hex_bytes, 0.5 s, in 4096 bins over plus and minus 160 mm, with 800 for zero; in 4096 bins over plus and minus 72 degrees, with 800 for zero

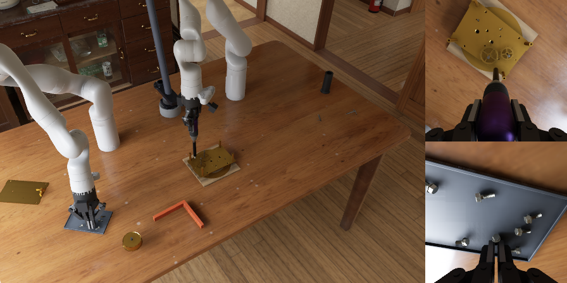R -426 1164 814, 3 96 -28, 100 0 9, 3. L -73 981 1129, 0 100 0, -37 0 -93, 33. Camera 1194, 0 69 72, 100 0 0

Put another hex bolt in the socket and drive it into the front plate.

800800800800800800FFF811807827800800800FFF
